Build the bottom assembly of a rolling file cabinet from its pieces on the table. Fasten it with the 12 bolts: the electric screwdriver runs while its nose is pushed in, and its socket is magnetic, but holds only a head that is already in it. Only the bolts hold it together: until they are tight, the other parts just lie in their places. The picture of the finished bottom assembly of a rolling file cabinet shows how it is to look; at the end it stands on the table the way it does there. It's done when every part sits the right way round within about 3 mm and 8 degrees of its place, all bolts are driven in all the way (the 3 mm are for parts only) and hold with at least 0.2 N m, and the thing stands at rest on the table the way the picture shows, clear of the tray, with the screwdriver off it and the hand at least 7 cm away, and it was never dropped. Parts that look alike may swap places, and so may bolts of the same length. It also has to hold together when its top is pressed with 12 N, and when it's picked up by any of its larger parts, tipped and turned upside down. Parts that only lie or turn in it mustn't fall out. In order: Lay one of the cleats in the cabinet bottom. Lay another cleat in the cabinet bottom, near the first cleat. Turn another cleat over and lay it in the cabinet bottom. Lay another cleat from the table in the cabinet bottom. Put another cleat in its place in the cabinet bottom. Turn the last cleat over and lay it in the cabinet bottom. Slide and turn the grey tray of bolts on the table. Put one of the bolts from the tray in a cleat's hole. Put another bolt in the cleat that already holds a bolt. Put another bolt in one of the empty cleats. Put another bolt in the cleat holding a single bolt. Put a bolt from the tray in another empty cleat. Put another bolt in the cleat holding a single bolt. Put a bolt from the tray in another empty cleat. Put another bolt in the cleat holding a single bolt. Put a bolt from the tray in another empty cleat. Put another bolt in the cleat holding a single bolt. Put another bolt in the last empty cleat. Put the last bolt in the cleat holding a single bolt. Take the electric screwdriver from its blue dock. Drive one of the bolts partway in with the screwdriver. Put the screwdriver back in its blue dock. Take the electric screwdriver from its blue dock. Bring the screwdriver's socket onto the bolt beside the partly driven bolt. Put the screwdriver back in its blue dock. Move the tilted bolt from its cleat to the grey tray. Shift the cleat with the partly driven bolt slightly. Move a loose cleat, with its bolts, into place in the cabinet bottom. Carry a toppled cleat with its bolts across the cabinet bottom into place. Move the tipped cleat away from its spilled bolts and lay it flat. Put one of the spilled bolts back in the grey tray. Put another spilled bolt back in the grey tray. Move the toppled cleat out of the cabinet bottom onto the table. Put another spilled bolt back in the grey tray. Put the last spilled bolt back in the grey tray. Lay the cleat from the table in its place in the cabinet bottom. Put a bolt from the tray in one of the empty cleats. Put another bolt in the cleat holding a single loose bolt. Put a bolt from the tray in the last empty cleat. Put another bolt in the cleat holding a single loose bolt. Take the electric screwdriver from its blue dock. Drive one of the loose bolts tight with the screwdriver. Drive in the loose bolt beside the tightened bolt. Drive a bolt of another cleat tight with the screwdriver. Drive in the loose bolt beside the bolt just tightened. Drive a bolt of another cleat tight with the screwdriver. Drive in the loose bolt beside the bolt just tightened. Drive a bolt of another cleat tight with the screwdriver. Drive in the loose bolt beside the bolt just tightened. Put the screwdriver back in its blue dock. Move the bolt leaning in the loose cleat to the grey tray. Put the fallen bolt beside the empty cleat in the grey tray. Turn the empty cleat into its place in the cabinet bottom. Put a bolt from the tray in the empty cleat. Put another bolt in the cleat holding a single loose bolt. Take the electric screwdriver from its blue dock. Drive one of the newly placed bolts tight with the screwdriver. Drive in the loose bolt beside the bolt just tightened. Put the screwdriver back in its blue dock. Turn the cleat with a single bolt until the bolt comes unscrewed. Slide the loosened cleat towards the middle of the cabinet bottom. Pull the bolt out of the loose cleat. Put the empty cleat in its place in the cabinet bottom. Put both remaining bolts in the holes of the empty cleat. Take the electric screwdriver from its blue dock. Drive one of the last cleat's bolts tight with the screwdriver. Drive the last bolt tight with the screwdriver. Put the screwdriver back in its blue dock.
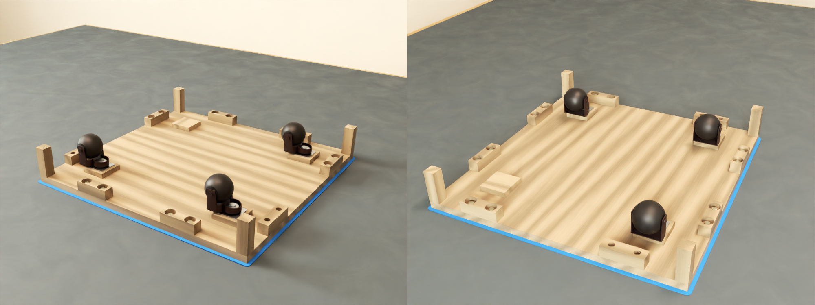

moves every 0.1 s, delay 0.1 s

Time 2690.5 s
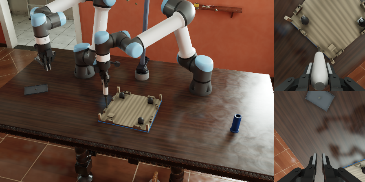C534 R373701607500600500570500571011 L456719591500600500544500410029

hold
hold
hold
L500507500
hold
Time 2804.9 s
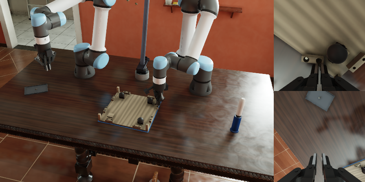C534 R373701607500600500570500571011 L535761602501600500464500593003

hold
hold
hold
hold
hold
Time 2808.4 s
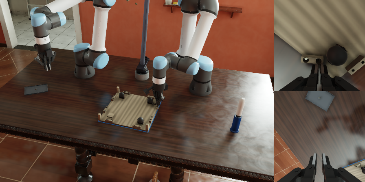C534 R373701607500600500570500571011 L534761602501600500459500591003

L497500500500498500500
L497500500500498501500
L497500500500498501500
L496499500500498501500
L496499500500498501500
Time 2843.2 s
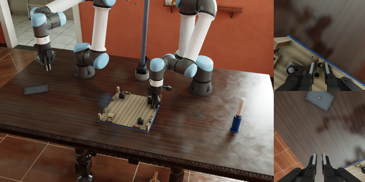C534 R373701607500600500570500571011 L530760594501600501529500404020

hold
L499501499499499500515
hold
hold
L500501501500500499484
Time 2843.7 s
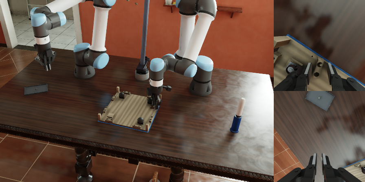C534 R373701607500600500570500571011 L529760594501600500529500404035

hold
hold
hold
hold
hold
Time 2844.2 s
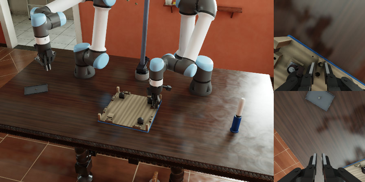C534 R373701607500600500570500571011 L530760594501600501529501404020

hold
hold
hold
hold
hold
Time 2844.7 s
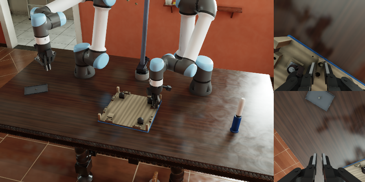C534 R373701607500600500570500571011 L530760594501600501529501404020

hold
hold
hold
hold
hold
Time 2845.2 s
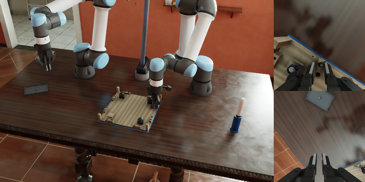C534 R373701607500600500570500571011 L530760594501600501529501404020

hold
hold
hold
hold
hold
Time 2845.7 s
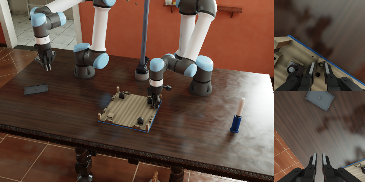C534 R373701607500600500570500571011 L530760594501600501529501404020

hold
hold
hold
hold
hold
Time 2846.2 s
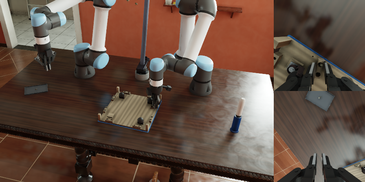C534 R373701607500600500570500571011 L530760594501600501529501404020

hold
hold
hold
hold
hold
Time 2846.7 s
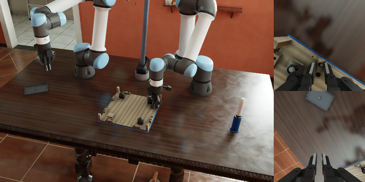C534 R373701607500600500570500571011 L530760594501600501529501404020

hold
hold
hold
hold
hold
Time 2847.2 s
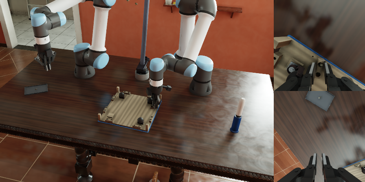C534 R373701607500600500570500571011 L530760594501600501529501404020

hold
hold
hold
hold
L500502499499497500500
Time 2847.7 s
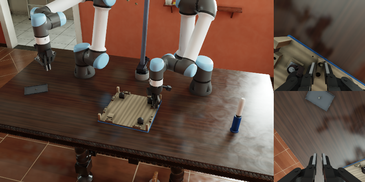C534 R373701607500600500570500571011 L530760594501600501529501404020

L500503498499493500500
L499500500500501500500
hold
hold
hold
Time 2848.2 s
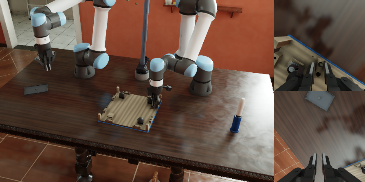C534 R373701607500600500570500571011 L529760594501600501529501404020

hold
hold
hold
hold
hold
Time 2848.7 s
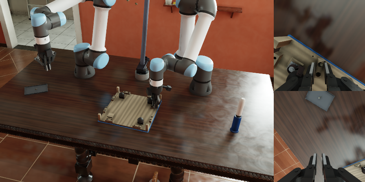C534 R373701607500600500570500571011 L529760594501600501529501404020

hold
hold
hold
hold
hold
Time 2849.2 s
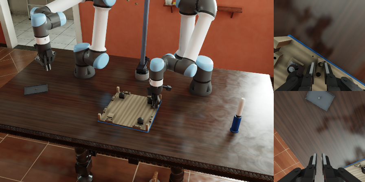C534 R373701607500600500570500571011 L529760594501600501529501404020

hold
hold
hold
hold
hold
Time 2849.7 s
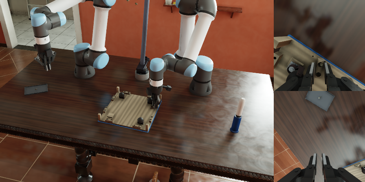C534 R373701607500600500570500571011 L529760594501600501529501404020

hold
hold
hold
hold
hold
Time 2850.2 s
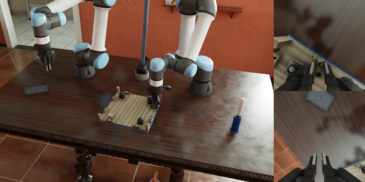C534 R373701607500600500570500571011 L529760594501600501529501404020

hold
hold
hold
hold
hold
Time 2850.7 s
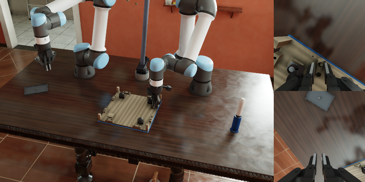C534 R373701607500600500570500571011 L529760594501600501529501404020

hold
hold
hold
hold
hold
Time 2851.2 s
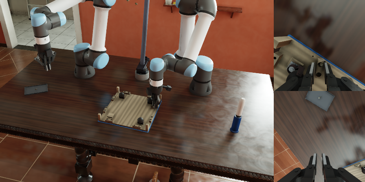C534 R373701607500600500570500571011 L529760594501600501529501404020

hold
hold
hold
hold
hold
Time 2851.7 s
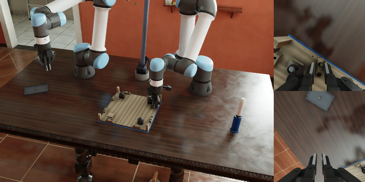C534 R373701607500600500570500571011 L529760594501600501529501404020

hold
hold
hold
hold
hold
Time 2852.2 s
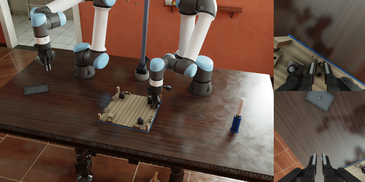C534 R373701607500600500570500571011 L529760594501600501529501404020

hold
hold
hold
hold
hold
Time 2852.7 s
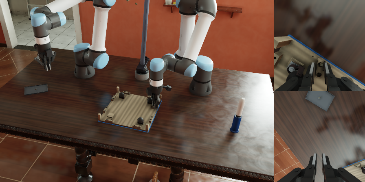C534 R373701607500600500570500571011 L529760594501600501529501404020

hold
hold
hold
hold
hold
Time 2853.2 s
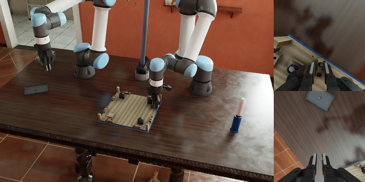C534 R373701607500600500570500571011 L529760594501600501529501404020

hold
hold
hold
L500502500499496500500
L500503499499492500500
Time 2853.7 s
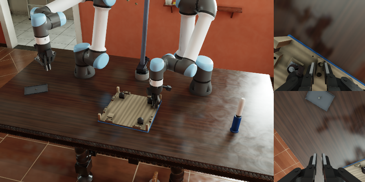C534 R373701607500600500570500571011 L530760594501600501531501405020

L499503499499490500500
L498503499499489500500
L497503499499486499500
L496503498499483499500
L494503497498482499500
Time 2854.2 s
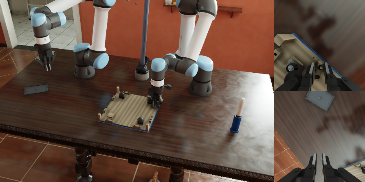C534 R373701607500600500570500571011 L531760595500600502548501412021

L499500500500503500500
hold
hold
hold
R500500500
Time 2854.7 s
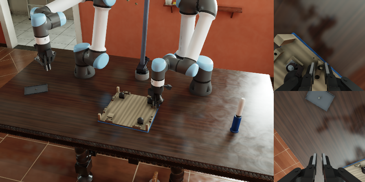C534 R373701607500600500571500571011 L531760595500600502544502410020

hold
hold
hold
hold
L500500500
